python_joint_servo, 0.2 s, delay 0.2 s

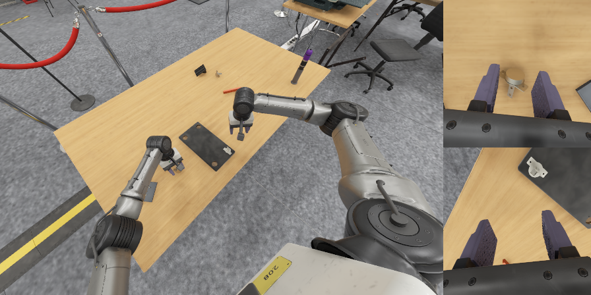R joints 54 58 -63 108 71 -92 75, 480 -331 948, 0 0 -100, 50 86 0, 60. L joints 56 1 -68 53 65 -97 48, 539 -3 821, -32 0 -95, -2 100 0, 44. Torso joints 382. Base. Head -36 62. Camera 212 -37 1512, 37 -27 -89, -59 -81 0
right.servo_j([0.945, 1.016, -1.093, 1.878, 1.248, -1.598, 1.307])
right.gripper.move(0.060)
left.servo_j([0.969, 0.025, -1.180, 0.923, 1.126, -1.697, 0.831])
left.gripper.move(0.044)
torso.move(0.382)
base.move(0.000, 0.000, 0.000)
head.move(-0.628, 1.090)

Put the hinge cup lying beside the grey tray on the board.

left.servo_j([0.963, 0.018, -1.184, 0.906, 1.119, -1.682, 0.823])
